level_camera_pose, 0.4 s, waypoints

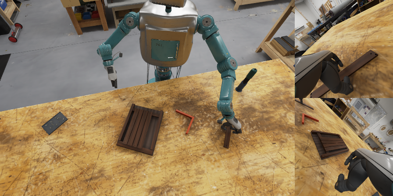R -229 790 627, 1 100 0, 19 0 -98, 21, tips 16 22 106, 17 72 108, 7 44 74. L 504 954 351, -6 99 -14, -92 0 40, 23, tips 17 -21 107, 17 -73 108, 7 -44 74. Base. Camera 961, -2 84 54, 100 3 0
R443697407501600500519500402021t500500500i500500500m500500500 L626739338494599486408500540023t500500500i500500500m500500500 B500500500

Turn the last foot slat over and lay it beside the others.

L626742338494599486408500540023m500500499
